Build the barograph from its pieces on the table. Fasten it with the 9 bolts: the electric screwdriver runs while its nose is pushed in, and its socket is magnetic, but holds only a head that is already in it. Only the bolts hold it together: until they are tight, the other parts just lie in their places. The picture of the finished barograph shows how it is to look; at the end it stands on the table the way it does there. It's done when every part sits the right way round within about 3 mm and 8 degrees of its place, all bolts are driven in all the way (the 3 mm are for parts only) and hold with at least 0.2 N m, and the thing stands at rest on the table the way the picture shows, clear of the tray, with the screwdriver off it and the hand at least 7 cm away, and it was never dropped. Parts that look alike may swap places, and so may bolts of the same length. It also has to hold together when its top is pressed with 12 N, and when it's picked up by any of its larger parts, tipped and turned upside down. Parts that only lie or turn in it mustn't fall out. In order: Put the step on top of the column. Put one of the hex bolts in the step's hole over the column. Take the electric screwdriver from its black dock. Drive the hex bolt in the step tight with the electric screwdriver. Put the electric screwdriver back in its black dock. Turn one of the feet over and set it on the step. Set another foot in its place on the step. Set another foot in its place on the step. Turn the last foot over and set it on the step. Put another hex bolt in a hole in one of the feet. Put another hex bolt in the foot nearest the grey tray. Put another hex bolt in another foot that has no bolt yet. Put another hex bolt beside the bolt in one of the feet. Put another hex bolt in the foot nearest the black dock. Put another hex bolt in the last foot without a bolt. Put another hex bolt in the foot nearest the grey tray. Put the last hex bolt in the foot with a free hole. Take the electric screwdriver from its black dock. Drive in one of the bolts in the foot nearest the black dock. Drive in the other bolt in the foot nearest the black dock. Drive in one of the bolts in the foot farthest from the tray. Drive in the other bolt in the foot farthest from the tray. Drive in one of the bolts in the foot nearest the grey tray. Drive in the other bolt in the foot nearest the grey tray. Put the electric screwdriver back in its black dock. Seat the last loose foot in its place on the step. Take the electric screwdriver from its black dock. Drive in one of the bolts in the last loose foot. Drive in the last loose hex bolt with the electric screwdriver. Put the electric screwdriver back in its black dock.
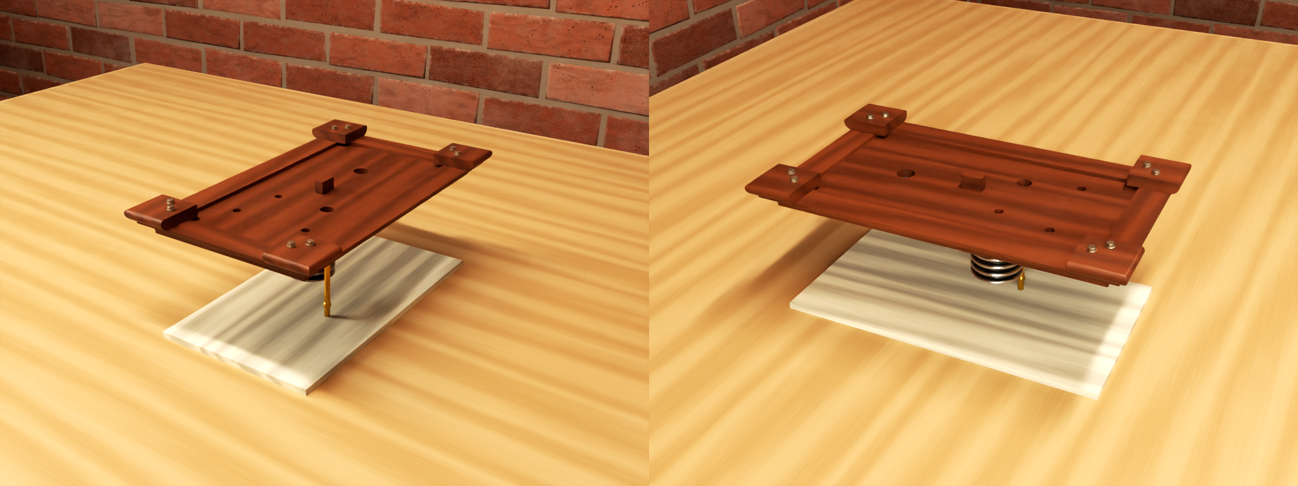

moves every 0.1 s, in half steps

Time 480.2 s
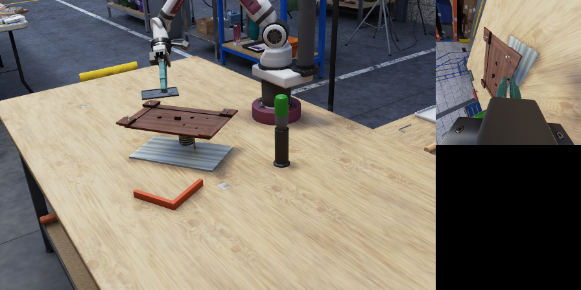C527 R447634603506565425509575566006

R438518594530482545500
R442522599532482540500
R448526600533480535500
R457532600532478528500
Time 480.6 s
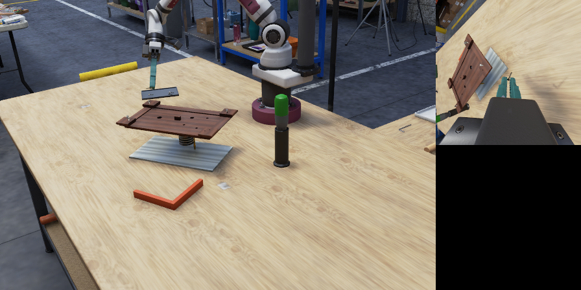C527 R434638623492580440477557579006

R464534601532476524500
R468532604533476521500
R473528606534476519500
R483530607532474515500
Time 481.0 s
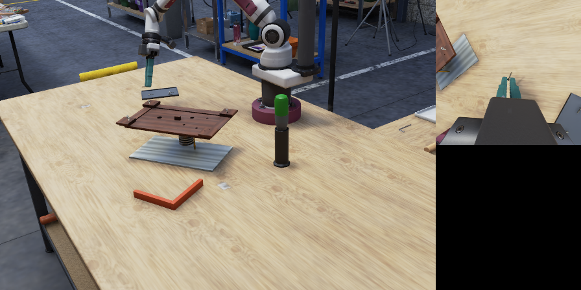C527 R427645646487590457454533583006

R492532607531474509500
R499534604530474505500
R504536601529474503500
R509536601528474502500
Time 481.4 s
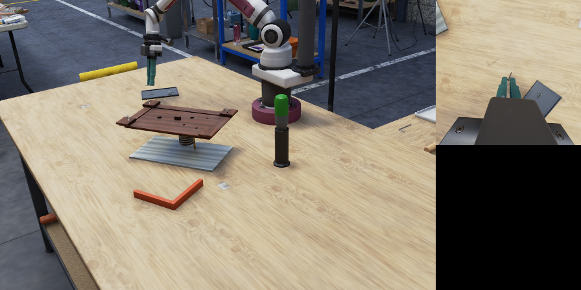C527 R426653671488596476435510575006

R510536600526474498500
R506536600524472494500
R504538597523474493500
R505536585519478493500
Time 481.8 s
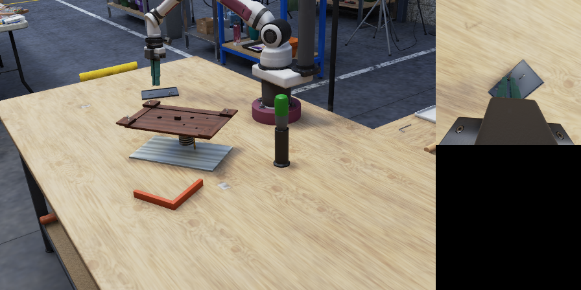C527 R427660692495599491421501561006

R506532569514482493500
R506532539509490495500
R505530515
R502518504502498499500
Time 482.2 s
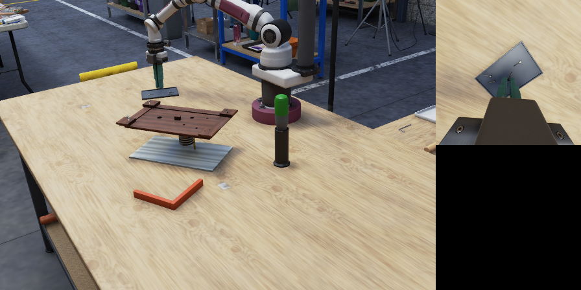C527 R429666702499600497416501555006

hold
hold
hold
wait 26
R500504500
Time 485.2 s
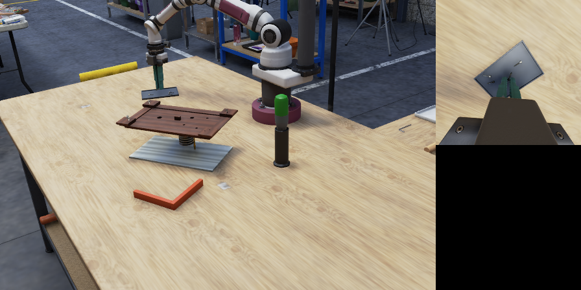C527 R429667702499600497416501554006

R501512502
R501514502
R500512500
R500510500
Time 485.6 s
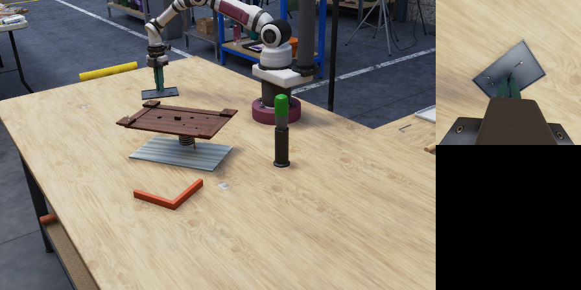C527 R429670702499600497416501554006

R500508500
R500504500
hold
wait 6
R500500500500500500514
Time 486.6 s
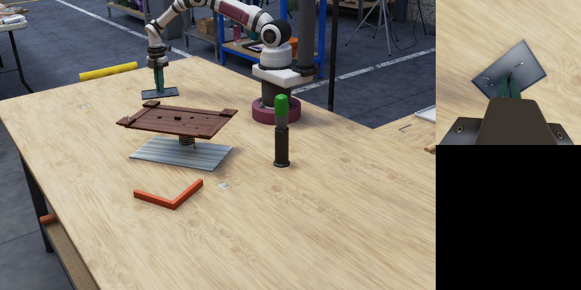C527 R429671702499600497416501554006

R500500500500500500506
hold
hold
hold
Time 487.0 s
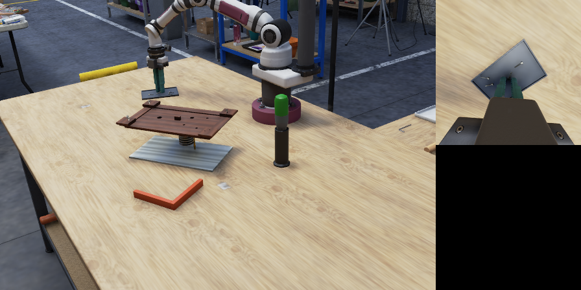C527 R429671702499600497416501554012

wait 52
R500490500
R503480501500502500500
R503484501497514504500
R500494500495530507505
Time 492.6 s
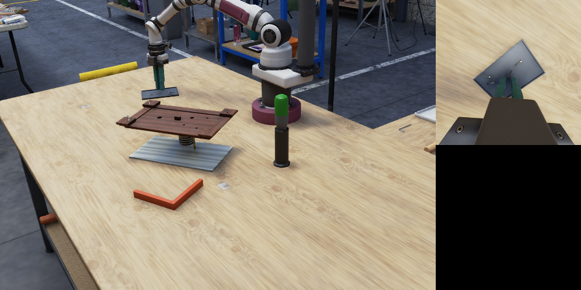C527 R429668702498600497418500558012

R501498497489540510500
R502498499488546513500
R502500499489540510497
R502500499490530507500
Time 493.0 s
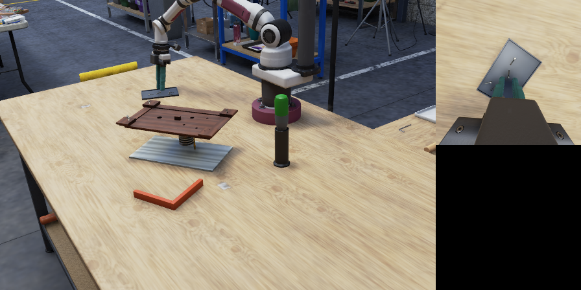C527 R429668702488599491440500580017

R502500499495516503500
R500500500498506501500
hold
hold
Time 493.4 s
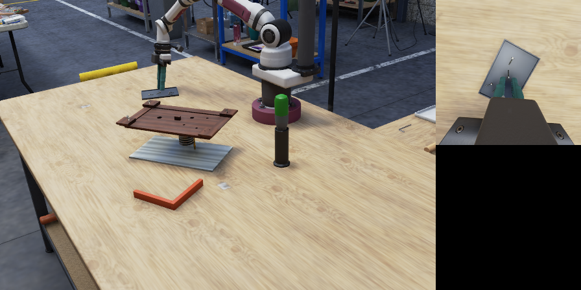C527 R429668702485598490446501584014

hold
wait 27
R501500502500494500500
R499502503500490500500
R498506501500488500500
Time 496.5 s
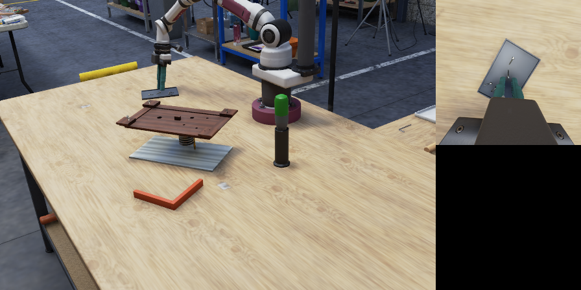C527 R429668702486598489442501582014

R500506500500490500500
R500508500500492500500
R498510501500494500500
R498512501
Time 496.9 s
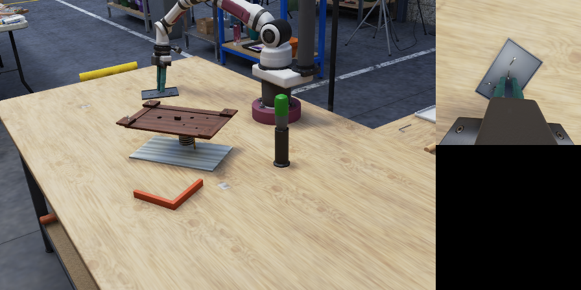C527 R429670702487598488438501578014

R500510500
R500506500
hold
R500502500500500500486
hold
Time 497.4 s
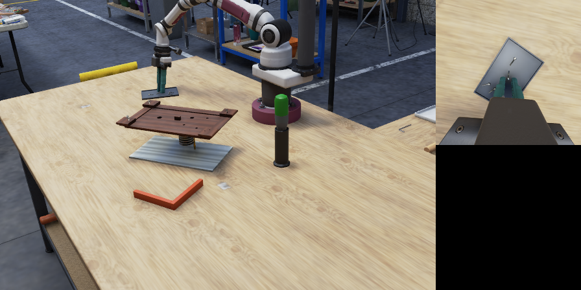C527 R429671702487598488438501578014

hold
hold
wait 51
R500490500
R502476499
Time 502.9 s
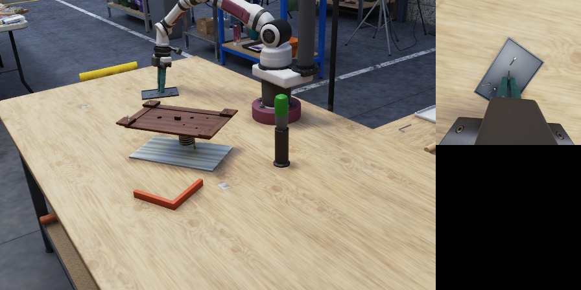C527 R429670702487598488438501578006

R501466488498502501500
R500466473496506500500
R496464448489512501500
R491464421483518502500
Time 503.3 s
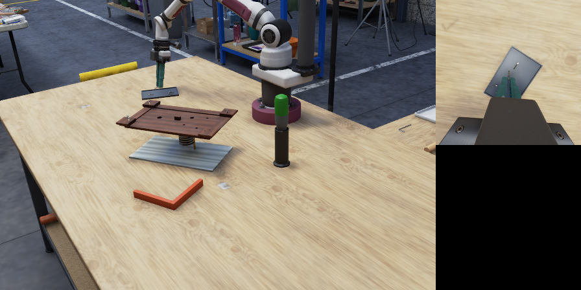C527 R429663696485598486442503581006

R490464404479520502500
R489464398478520500500
R490462395476522497500
R495458397473522496500
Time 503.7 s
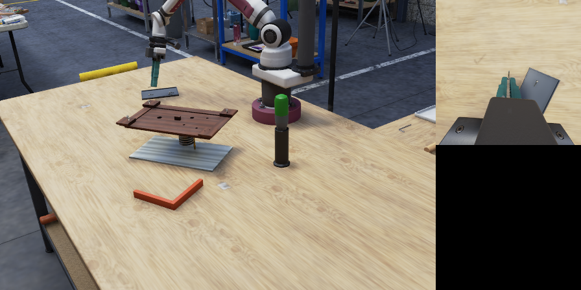C527 R426655675482595475456515588006

R500458399472520494500
R503460400473520491500
R508462397471522488500
R515464396469522484500
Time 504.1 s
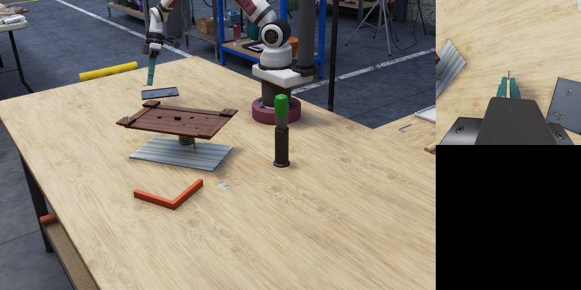C527 R427646653482590460472534590006

R520466398470520481500
R526466401471520479500
R531466401472518476500
R534468400470518472500
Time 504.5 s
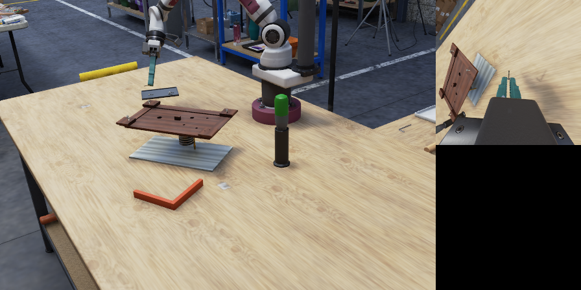C527 R432639632487583446492554584006

R542472398470518468500
R550476399473516464500
R558482401476514461500
R562486406476514456500
